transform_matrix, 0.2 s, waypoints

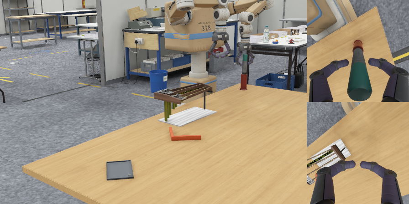R 345 -300 278, -1 0 -100, 58 81 -1, 10, tips 0 -14 130, 0 13 130. L 263 144 161, 1 0 -100, 43 91 0, 44, tips 0 32 131, 0 -29 131. Base. Camera 1460 -2154 640, -63 73 -27, 76 65 -3
right matrix: -0.814 0.580 -0.013 0.345 0.581 0.814 0.000 -0.300 0.011 -0.008 -1.000 0.278; gripper: 0.010; thumb: 0.000 -0.014 0.130; index: 0.000 0.013 0.130
left matrix: -0.905 0.425 0.009 0.263 0.425 0.905 -0.003 0.144 -0.010 0.001 -1.000 0.161; gripper: 0.044; thumb: 0.000 0.032 0.131; index: 0.000 -0.029 0.131
base: 0.000 0.000 0.000

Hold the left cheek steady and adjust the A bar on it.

right matrix: -0.814 0.580 -0.013 0.345 0.580 0.814 0.000 -0.300 0.010 -0.008 -1.000 0.278
left matrix: -0.905 0.425 0.008 0.262 0.425 0.905 -0.002 0.143 -0.008 0.002 -1.000 0.201; gripper: 0.050; thumb: 0.000 0.033 0.131; index: 0.000 -0.033 0.131
